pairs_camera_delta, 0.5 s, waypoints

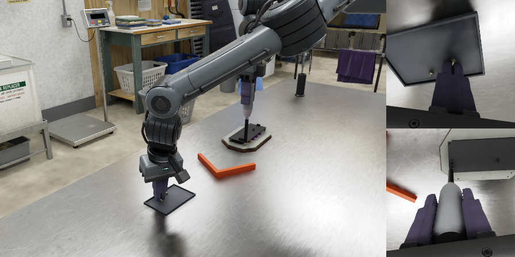R 172 -94 1086, -1 92 39, 45 -35 82, 31. L -87 168 880, -10 81 57, -90 16 -40, 2. Base. Camera 513, 0 -92 -39

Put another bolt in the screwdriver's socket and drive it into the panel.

R: position x=+1 y=+4 z=+2 rotation rx=-0.3 ry=+0.0 rz=+0.5 grip=-31 | L: position x=+1 y=+1 z=+0 rotation rx=+0.0 ry=+0.0 rz=+0.0 grip=-1 | base forward=+0 left=+0 turn_left=+0.0
